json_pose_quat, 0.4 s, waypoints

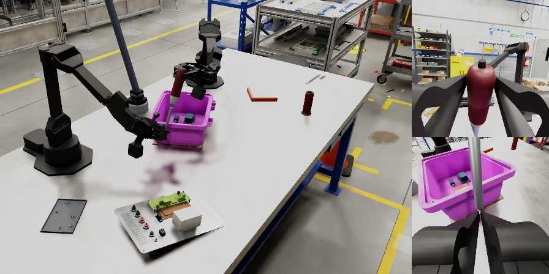R 351 -236 115, -2 82 -57, 100 -1 -4, 2. L 358 -140 312, -9 -98 16, -100 9 0, 35. Camera 1162 -1195 852, -47 72 -52, 83 56 3
{"right": {"position": [0.351, -0.236, 0.115], "rotation": [0.339, -0.635, -0.617, -0.316], "gripper": 0.002}, "left": {"position": [0.358, -0.140, 0.312], "rotation": [0.563, 0.437, -0.477, 0.514], "gripper": 0.035}}

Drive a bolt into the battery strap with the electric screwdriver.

{"right": {"position": [0.350, -0.236, 0.117], "rotation": [0.335, -0.638, -0.618, -0.315], "gripper": 0.000}, "left": {"position": [0.359, -0.140, 0.313], "rotation": [0.562, 0.441, -0.477, 0.513], "gripper": 0.025}}
